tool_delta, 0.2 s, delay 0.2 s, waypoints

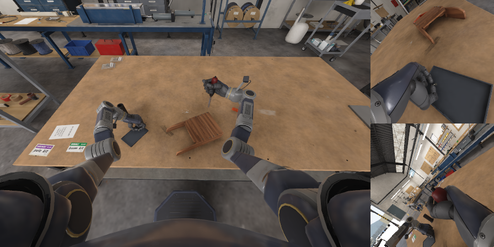R 84 415 523, -97 -1 -23, -23 -6 97, 0, tips 34 65 102, 20 39 67, 6 38 67, -9 33 63, -22 31 60. L -305 701 439, 3 99 -10, -96 0 -29, 0, tips 18 -36 106, 19 -58 107, 6 -43 74, -10 -40 66, -21 -39 60. Base. Head 0 55. Camera 699, 0 82 57, 100 0 0

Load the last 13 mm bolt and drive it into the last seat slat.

R499500500500499500500t499502499i501507490m499506491r498509492l499510487 L501501504500500498501t501495498i501504498m500500495r500500495l501499495 B500500500 E498501
